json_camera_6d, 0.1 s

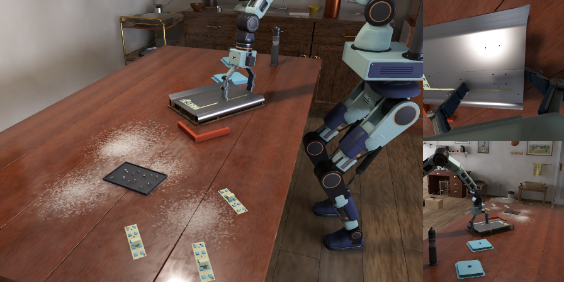R 101 -181 1391, -12 92 37, 71 -19 68, 138. Base. Camera 554, 0 -87 -49
{"arm": {"position": [0.101, -0.181, 1.391], "rotation": [-0.698, -0.344, 0.629, 0.707, -0.186, 0.683], "gripper": 0.138}, "base": [0.000, 0.000, 0.000]}

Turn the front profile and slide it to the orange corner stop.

{"arm": {"position": [0.089, -0.186, 1.401], "rotation": [-0.836, -0.276, 0.474, 0.540, -0.261, 0.800], "gripper": 0.137}, "base": [0.000, 0.000, 0.000]}
